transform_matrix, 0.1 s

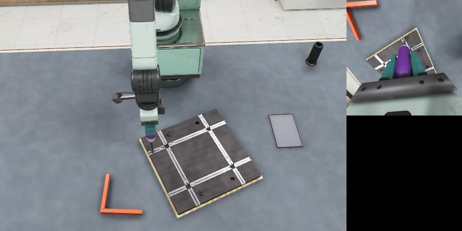R 400 -71 183, 0 0 -100, -100 -4 0, 34. Camera 1001 -31 1071, -58 3 -81, 5 100 0
matrix: 0.040 -0.999 -0.001 0.400 -0.999 -0.040 -0.002 -0.071 0.001 0.001 -1.000 0.183; gripper: 0.034

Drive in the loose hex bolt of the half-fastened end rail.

matrix: 0.039 -0.999 0.000 0.399 -0.999 -0.039 -0.002 -0.071 0.002 0.000 -1.000 0.178; gripper: 0.025
